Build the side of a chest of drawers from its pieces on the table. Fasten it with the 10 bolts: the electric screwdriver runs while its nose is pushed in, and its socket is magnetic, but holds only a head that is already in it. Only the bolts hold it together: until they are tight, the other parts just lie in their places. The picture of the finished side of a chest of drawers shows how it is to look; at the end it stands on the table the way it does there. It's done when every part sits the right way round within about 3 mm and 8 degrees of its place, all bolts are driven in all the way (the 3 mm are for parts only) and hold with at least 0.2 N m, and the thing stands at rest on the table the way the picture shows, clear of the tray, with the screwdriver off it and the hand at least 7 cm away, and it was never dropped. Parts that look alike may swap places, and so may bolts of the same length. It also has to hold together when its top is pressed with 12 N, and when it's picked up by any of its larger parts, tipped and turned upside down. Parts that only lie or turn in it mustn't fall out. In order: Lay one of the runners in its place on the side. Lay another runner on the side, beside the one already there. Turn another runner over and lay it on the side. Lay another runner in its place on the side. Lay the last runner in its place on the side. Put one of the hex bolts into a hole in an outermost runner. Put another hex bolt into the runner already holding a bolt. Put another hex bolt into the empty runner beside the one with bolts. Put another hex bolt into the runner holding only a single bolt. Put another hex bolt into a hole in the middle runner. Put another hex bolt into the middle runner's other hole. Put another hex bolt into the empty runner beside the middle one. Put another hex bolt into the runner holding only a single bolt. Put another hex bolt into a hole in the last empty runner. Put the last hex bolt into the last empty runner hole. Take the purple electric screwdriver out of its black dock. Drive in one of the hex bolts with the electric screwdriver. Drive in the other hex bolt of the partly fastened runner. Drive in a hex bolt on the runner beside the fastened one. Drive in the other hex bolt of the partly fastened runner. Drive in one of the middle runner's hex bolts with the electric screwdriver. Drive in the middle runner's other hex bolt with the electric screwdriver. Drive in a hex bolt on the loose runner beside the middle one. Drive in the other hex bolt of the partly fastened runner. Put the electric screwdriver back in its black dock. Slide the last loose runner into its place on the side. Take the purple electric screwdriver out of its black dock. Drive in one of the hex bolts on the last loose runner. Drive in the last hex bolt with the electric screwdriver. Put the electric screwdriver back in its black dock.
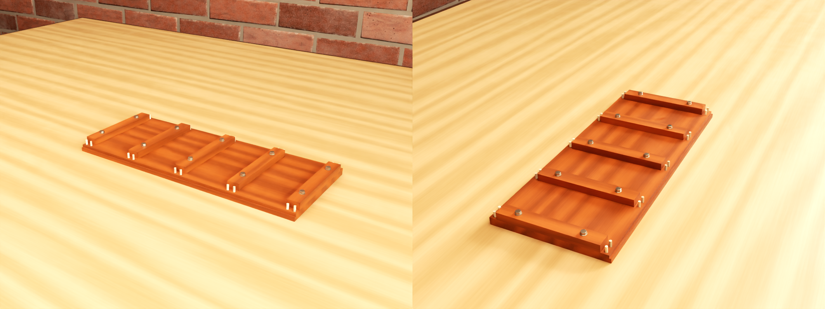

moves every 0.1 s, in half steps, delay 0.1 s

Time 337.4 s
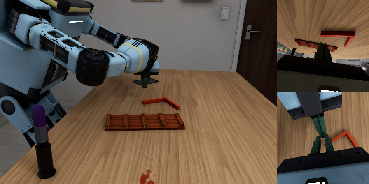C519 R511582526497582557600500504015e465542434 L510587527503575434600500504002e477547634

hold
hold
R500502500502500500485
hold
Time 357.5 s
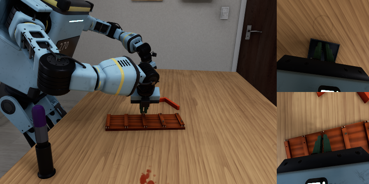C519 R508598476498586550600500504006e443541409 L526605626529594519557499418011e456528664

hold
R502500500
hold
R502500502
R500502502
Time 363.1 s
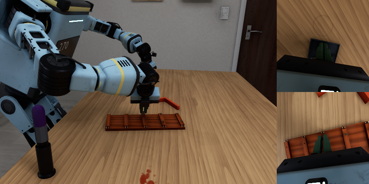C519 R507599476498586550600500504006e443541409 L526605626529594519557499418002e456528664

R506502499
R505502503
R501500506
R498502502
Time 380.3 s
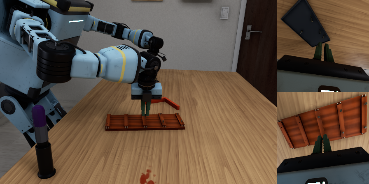C519 R509595459499598521600500504006e445532406 L511594609466594507474498403009e470529653

L502504583511558516500
R500500500 L502510560508542513500
L502518534505524507500
L500522514503510504500
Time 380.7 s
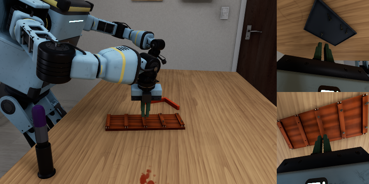C519 R509595459499598521600500504006e445532406 L512595625463589526442500419009e471528653

L499520504
L500514500
hold
hold
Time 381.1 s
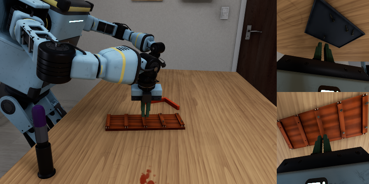C519 R509595459499598521600500504006e445532406 L512599626463588528440500420009e471530652

L500500500
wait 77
R500502500 L500504500
R500504500 L500512500
R500508498 L500518500500498500500
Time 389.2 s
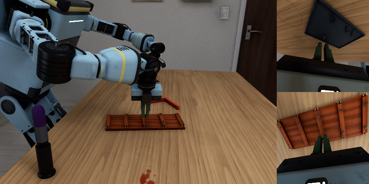C519 R509596459499598521600500504006e445532406 L512600626463589528440500420009e471530652

R499512496 L500520500500496500500
R499512496 L500518500
R497510496 L500518500
R498506498 L500514500
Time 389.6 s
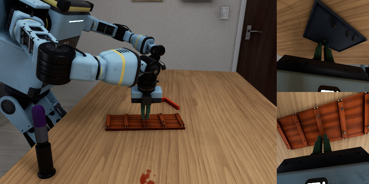C519 R509598458499598521600500504006e445533406 L512604626462589527441500419009e471532651

R500506502 L500508500
R501504504
hold
R498500500
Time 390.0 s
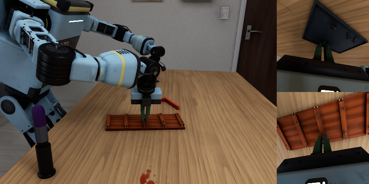C519 R509599458499598521600500504006e445533406 L512605626462589527441500419009e471532651

hold
R502500498
R504500499
hold
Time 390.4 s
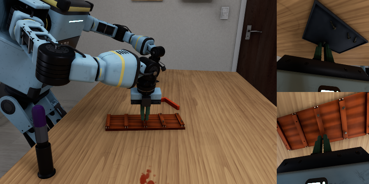C519 R509599458499598521600500504006e445533406 L512605626462589527441500419009e471532651

R502500502
R500502502
hold
R498504500
R500502500
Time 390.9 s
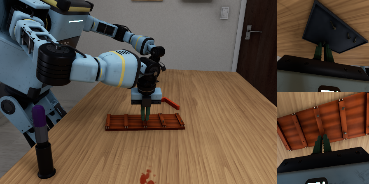C519 R509599458499598521600500504006e445533406 L512605626462589527441500419009e471532651

L500502500500500500491
hold
hold
hold
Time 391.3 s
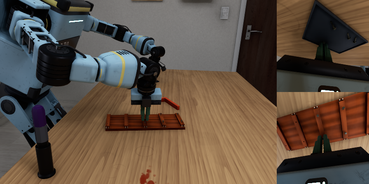C519 R509599458499598521600500504006e445533406 L512605626462589527441500419002e471532651

hold
R500500500
hold
hold
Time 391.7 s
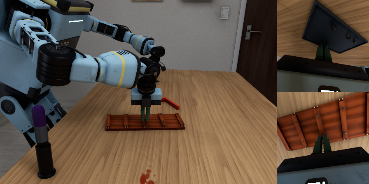C519 R509599458499598521600500504006e445533406 L512605626463589527441500419002e471532651

hold
hold
hold
hold
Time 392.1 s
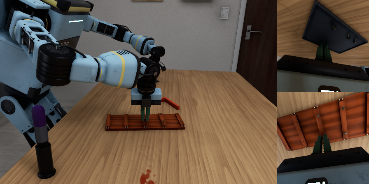C519 R509599458499598521600500504006e445533406 L512605626463589527441500419002e471532651

hold
hold
hold
hold
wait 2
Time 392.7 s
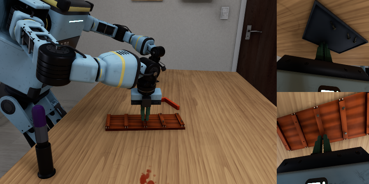C519 R509599458499598521600500504006e445533406 L512605626463589527441500419002e471532651

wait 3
R500502500
R500506500
R500510500
R500510500500500500514
R500506500500500500509
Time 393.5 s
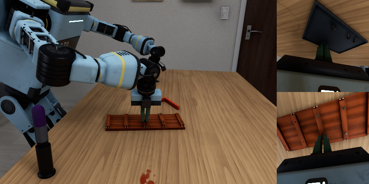C519 R509601458499598521600500504007e445534407 L512605626463589527441500419002e471532651

hold
R500494500 L498496500
R500484500 L498486500
R501470504 L499472494498500498500
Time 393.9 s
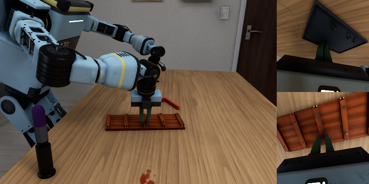C519 R509600458499598521600500504015e445534406 L512604626462589527441500419002e471532651

R502460512502500500500 L501462484494502499500
R501464528506498497500 L501468457481510495500
R500474547507496495500 L500482427466516492500
R496480562509496492500 L500492403455522487500
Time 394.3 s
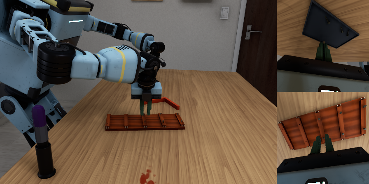C519 R509593463500597523600498505015e446532407 L512598619466592520437494423002e470530653

R498480569510496490500e512500508 L501494388450524482500
R498480571512496490500 L500494384450526478500
R498476573512496490500 L500494382451528474500e491506506
R498478573512496490500 L500490382453528472500
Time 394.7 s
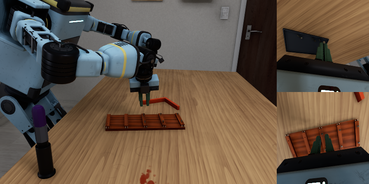C519 R508589478506595531599491507015e448533409 L512596596480598492422479441002e468531654

R498478571512494490500 L500488382452528470500
R500480571510494490500 L500488384453526465500
R500478571510496490500 L502486384457526463500
R498480571512496490500 L502486384459524460500
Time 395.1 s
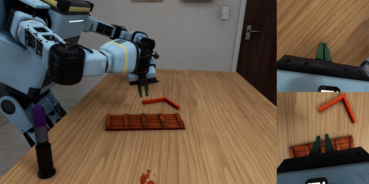C519 R508584493512591539598483510015e452535413 L512594571498592461408484465002e467536653

R498480571512496490500 L502486382460524458500
R500478571510496490500e523504527 L500486384464522453500e504536477
R500476571510496490500 L502484384465520451500
R499478567510496490500 L501484390468516453500
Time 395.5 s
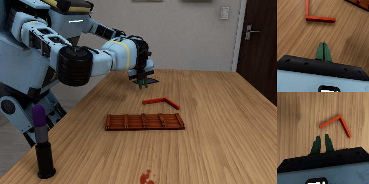C519 R508579509518587547596474511015e457536419 L512590546516576437402507483002e468544648

R499482563510496490500 L501486402470514456500
R501492551507498491500 L500488429478510467500
R502504536505498495500 L501492459488504480500
R504512524 L501496482494500491500
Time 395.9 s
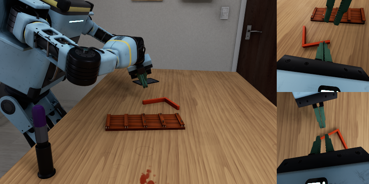C519 R508576521522582552594467512015e460539425 L512587528528557423406531489002e467552642

R505516515
R503512508
hold
R500500500
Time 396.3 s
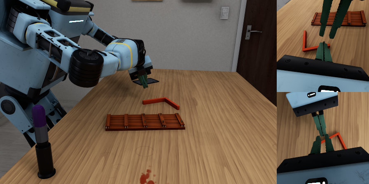C519 R509579524522582553594467512015e461540426 L512587527529555422406533488002e467553641

hold
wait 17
R500504502
R503510506
R504518513
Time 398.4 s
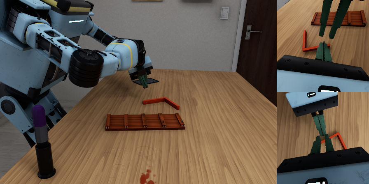C519 R509579524522582553594467512015e461541427 L512587527529555422406533488002e467553641

R505522515
R504518513
R503510508
hold
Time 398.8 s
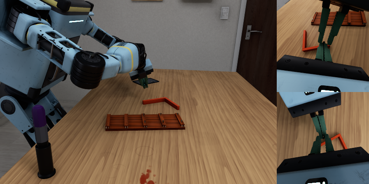C519 R510583527522582553594467512015e462543430 L512587527529555422406533488002e467553641

R500502500
R500500500498500500485
hold
R500500500500500500500
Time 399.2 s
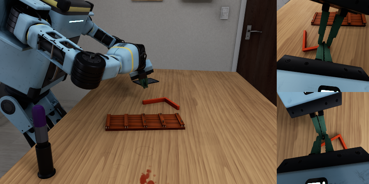C519 R510584527522582553594467512006e462543430 L512587527529555422406533488002e467553641

hold
hold
hold
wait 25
L500500500500500500514
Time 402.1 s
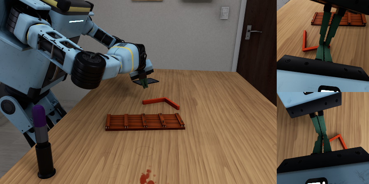C519 R510584527522582553594467512006e462543430 L512587527529555422406533488002e467553641

L500500500500500500512
hold
hold
R500498500
R499492494 L497498509
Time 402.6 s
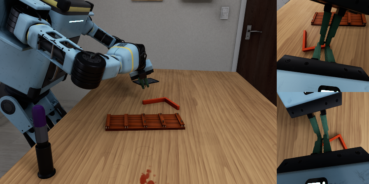C519 R510584527522582553594467512006e462543430 L512587527529555422406533488014e467553641

R496486487 L495494519
R489490473500500502500 L496492533501496506500
R483498458499500506500 L498494547505490515500e491472532
R475508435498500513500 L506502568510478533500
